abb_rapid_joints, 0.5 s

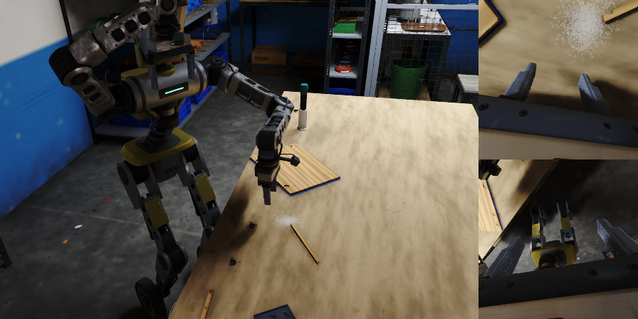R joints 138 31 -86 91 -45 115 -108, 320 -118 492, 0 0 -100, 0 -100 0, 110. L joints 65 23 -71 85 64 -98 -93, 484 103 74, 1 5 -100, 51 -86 -4, 64. Torso joints 378. Base. Camera 1302 -690 888, -67 54 -51, 65 76 -4
T_ROB_R: MoveAbsJ [137.6,30.8,-85.9,91.1,-45.0,114.5,-107.8], vmax, fine, tool0;
T_ROB_R: g_MoveTo 110.0;
T_ROB_L: MoveAbsJ [65.1,23.1,-70.8,84.8,64.1,-98.3,-92.8], vmax, fine, tool0;
T_ROB_L: g_MoveTo 64.0;
Set_torso [378.2];
Set_base [0.0,0.0,0.0];

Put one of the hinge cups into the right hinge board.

T_ROB_L: MoveAbsJ [67.5,14.5,-75.0,75.9,65.6,-93.5,-123.2], vmax, fine, tool0;
